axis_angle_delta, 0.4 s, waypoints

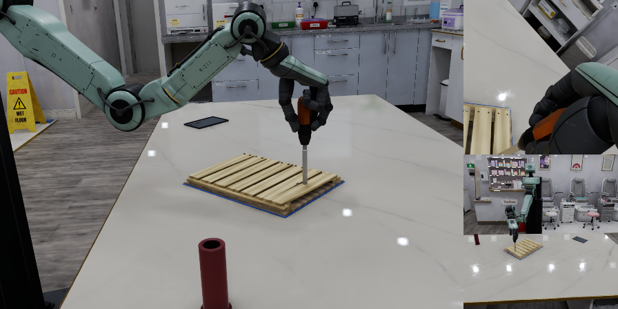R 790 32 171, 4 -3 -100, 87 49 1, 19, tips 18 36 148, 30 73 149, 6 75 149, -14 52 67. Base. Camera 870 -999 445, -23 92 -32, 97 22 -5

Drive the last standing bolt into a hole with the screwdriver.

position: 0.0 0.0 -0.2; rotation: -0.06 -0.97 -0.22 0.1; gripper: 0.3; thumb: 0.6 3.8 -1.6; index: -0.3 -1.9 -0.8; middle: 0.1 -2.1 -1.0
base: 0.0 0.0 0.0
